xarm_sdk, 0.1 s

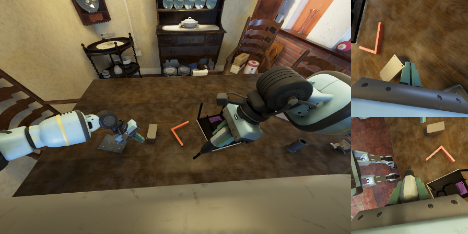R 330 -159 288, -1 36 -93, 100 -3 -2, 33. L 470 159 67, -1 -51 -86, -40 79 -46, 2. Base. Camera 144 -5 630, 64 -4 -77, -6 -100 0
right.set_servo_cartesian([329.7, -159.5, 288.5, -178.9, -20.9, 87.8])
right.set_gripper_position(251)
left.set_servo_cartesian([469.9, 159.1, 66.8, -151.7, -12.3, -159.8])
left.set_gripper_position(14)
base.move(0.0, 0.0, 0.0)

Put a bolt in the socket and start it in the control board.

right.set_servo_cartesian([353.0, -143.8, 283.0, -190.1, -22.7, 114.7])
right.set_gripper_position(172)
left.set_servo_cartesian([455.0, 126.1, 66.9, -153.5, -25.5, -139.9])
left.set_gripper_position(1)
base.move(0.0, -0.1, 0.0)
